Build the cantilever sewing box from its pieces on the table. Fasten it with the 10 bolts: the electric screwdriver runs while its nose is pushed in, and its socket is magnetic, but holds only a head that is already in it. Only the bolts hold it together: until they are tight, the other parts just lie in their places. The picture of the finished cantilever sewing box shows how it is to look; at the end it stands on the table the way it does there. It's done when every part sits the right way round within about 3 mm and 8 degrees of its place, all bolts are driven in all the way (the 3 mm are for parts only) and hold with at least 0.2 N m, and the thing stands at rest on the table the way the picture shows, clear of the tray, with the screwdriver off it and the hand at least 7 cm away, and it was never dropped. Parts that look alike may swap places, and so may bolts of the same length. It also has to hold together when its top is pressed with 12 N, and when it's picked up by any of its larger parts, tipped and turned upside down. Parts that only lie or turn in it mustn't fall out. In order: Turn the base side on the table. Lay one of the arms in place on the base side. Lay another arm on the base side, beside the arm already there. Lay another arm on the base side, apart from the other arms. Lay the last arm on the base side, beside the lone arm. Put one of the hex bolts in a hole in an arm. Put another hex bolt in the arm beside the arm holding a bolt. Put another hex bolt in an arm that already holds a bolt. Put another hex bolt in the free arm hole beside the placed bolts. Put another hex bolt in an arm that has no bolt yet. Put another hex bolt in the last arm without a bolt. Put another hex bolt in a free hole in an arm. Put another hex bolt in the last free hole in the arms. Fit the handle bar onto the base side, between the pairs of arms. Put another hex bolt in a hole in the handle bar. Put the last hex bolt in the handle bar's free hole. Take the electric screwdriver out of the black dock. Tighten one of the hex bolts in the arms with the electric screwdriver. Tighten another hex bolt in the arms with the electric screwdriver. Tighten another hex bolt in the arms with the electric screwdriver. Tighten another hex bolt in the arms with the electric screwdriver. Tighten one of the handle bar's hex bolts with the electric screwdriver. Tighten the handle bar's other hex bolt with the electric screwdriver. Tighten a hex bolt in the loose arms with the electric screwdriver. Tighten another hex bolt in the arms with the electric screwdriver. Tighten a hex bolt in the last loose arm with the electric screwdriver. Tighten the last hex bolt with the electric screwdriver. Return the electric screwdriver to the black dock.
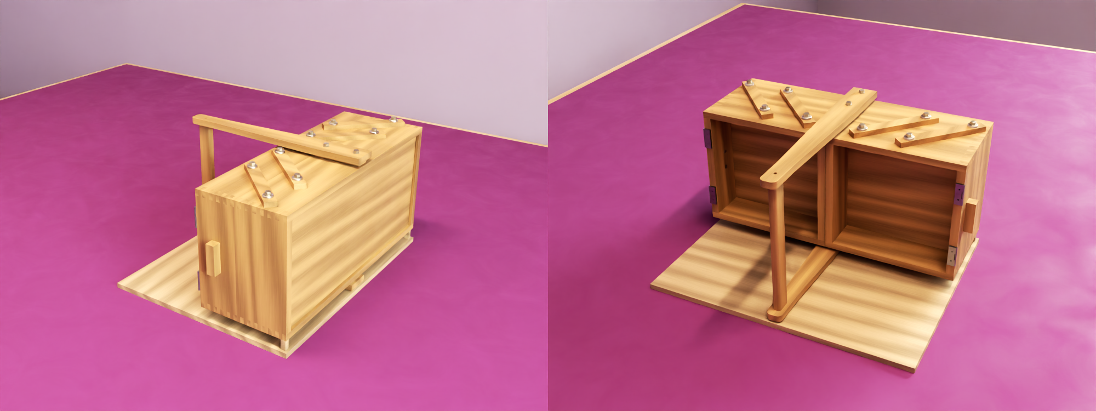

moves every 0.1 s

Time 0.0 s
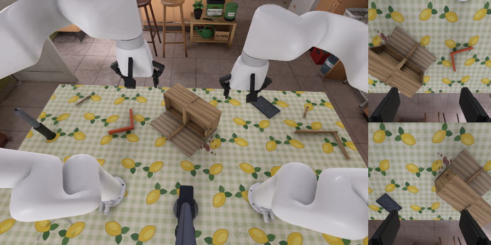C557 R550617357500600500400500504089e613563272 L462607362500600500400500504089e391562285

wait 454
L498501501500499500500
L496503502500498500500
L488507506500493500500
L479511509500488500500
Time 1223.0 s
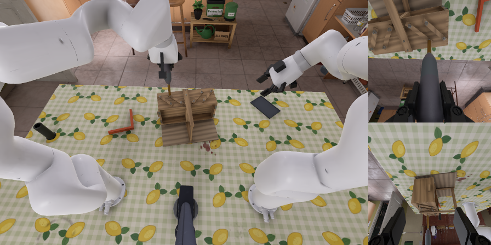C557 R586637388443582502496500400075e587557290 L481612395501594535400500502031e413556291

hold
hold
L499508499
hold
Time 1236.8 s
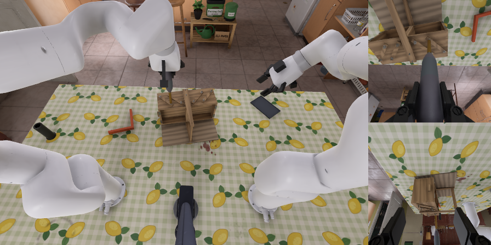C557 R586637388443582502496500400075e587557290 L483611383500594533400499502031e407557288

L500508499
hold
hold
hold
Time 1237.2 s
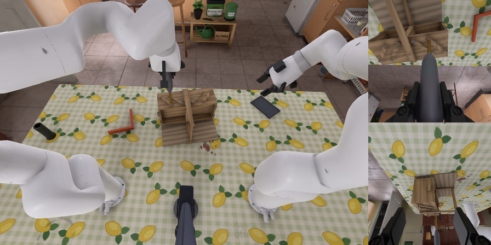C557 R586637388443582502496500400075e587557290 L483612382500594533400499502031e407557288

hold
L500507499
hold
L500508499
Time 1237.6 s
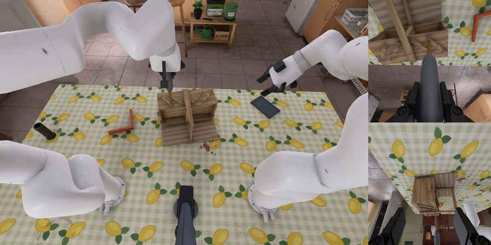C557 R586637388443582502496500400075e587557290 L483612382500594533400499502031e407557288

hold
hold
hold
hold
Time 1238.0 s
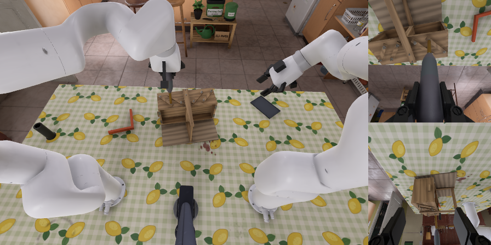C557 R586637388443582502496500400075e587557290 L483612382500594534400499502031e407557288

hold
L499507500
hold
L500508500
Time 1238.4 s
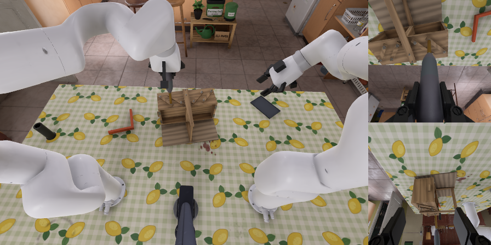C557 R586637388443582502496500400075e587557290 L483612383500594533400499502031e407557288

hold
hold
hold
L499507499
